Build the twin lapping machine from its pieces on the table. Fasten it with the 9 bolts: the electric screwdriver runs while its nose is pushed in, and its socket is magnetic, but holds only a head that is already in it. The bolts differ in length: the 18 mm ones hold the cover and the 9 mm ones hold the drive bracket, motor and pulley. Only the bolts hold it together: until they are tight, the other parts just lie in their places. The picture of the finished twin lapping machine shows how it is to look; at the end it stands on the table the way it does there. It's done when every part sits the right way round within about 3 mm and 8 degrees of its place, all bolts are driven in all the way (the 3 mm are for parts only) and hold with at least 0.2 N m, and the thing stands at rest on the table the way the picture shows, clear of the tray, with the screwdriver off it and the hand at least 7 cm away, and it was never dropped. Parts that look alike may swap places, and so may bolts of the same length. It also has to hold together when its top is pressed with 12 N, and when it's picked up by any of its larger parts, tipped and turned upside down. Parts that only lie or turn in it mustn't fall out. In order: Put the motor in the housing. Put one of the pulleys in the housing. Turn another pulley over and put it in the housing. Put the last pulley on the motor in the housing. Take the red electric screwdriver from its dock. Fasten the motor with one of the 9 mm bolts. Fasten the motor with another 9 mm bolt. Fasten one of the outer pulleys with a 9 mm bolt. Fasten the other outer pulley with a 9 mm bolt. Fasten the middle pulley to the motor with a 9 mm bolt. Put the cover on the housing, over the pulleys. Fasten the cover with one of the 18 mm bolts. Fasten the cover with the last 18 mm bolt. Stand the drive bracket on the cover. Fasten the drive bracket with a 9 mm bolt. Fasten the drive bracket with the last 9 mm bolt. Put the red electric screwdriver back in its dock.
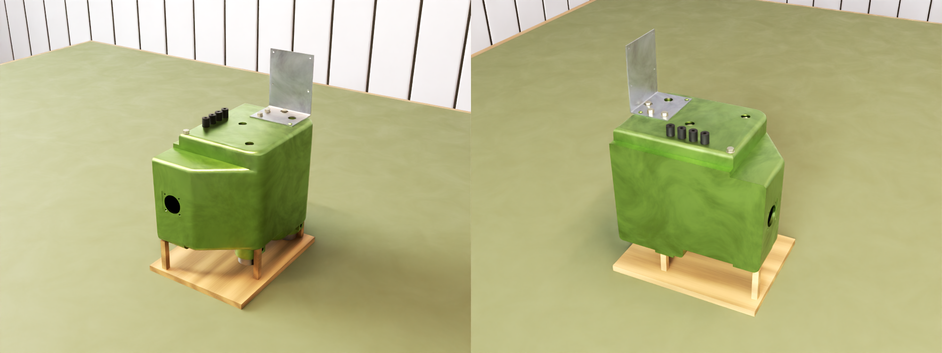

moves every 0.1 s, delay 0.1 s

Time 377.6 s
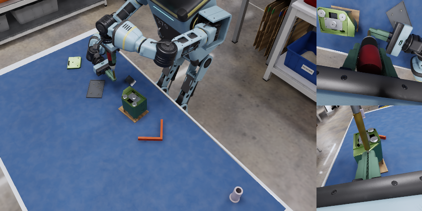C551 R442791529564524427424500435001e429780643 L442753528500600500436500576037e510712495

L500500501500518500500
L499500501500519500500
L498500500500519500500
L499500499500519500500
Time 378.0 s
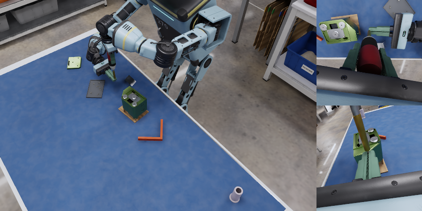C551 R442791529564524427424500435001e429780643 L442754529500600500459500591037e510713495

L500500498500518500500
L502500499500518500500
L502500500499518500500
L501500501499519500500
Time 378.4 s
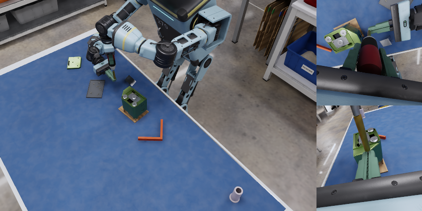C551 R442791529564524427424500435001e429780643 L441754528501600501486499599037e510714495

L499500501500519500500
L499500500500518500500
L500500500500513500500
L500500500499492500500
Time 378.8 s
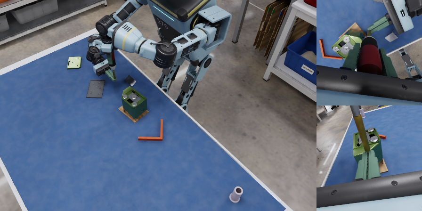C551 R442791529563524427424500435001e429780643 L441754529501600500514500599037e509714495

L500500500499471500500
L500499500500462500500
L501499500500461500500
L501500500499461500500
